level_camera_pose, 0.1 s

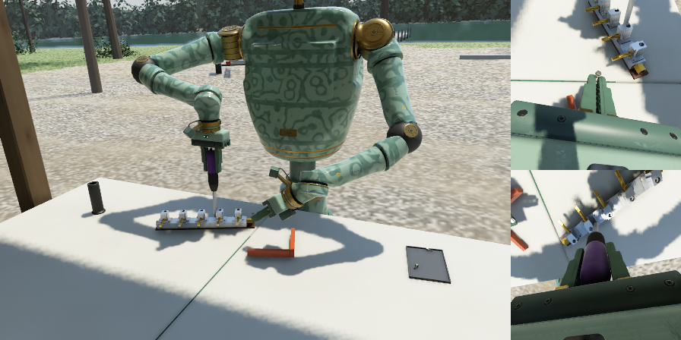R -151 417 1139, -2 100 -1, -91 -1 42, 33. L -17 524 1002, -74 60 31, 51 20 84, 3. Base. Camera 618, -1 35 94, 100 4 0
R462604535498600499409499542033 L496631501426560531551520584003 B500500500

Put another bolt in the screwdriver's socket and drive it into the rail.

R462605535499600499409499542000 L484630504421551534546511588000
